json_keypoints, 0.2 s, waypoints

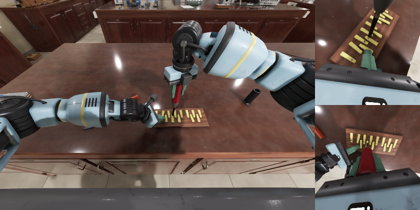R 535 -84 193, -1 0 -100, 37 -93 0, 33. L 508 -27 37, 26 -65 -71, -92 -39 1, 0. Base. Head 0 50. Camera 204 0 511, 64 0 -77, 0 -100 0
{"right": {"points": [535.6, -84.3, 313.4, 524.9, -59.6, 193.5, 544.8, -109.0, 193.4]}, "left": {"points": [476.9, 50.5, 122.3, 499.2, -31.3, 36.7, 517.6, -23.5, 36.5]}, "base": [0.0, 0.0, 0.000], "head": [-0.002, 0.873]}

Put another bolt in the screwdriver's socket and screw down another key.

{"right": {"points": [536.5, -73.6, 329.1, 532.1, -63.3, 209.2, 539.6, -81.9, 209.0]}, "left": {"points": [498.2, 103.7, 150.2, 512.8, 29.8, 55.4, 537.0, 49.6, 49.0]}, "base": [0.0, 0.4, 0.000], "head": [-0.014, 0.871]}
